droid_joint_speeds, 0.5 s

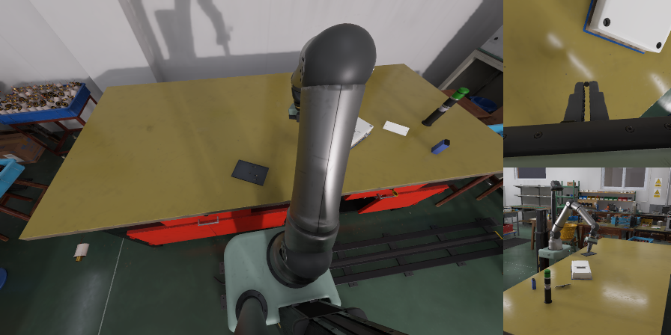R joints 5 27 -12 101 -13 59 29, 500 -179 118, -16 -25 -96, -59 -75 29, 6. Torso joints 404. Base. Camera 2 139 643, 55 -9 -83, -16 -99 0

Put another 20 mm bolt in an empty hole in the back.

[0.41, 0.05, -0.04, -0.11, 0.53, -0.35, 0.06, 1.00, 0.000, 0.000, 0.000, 0.000]
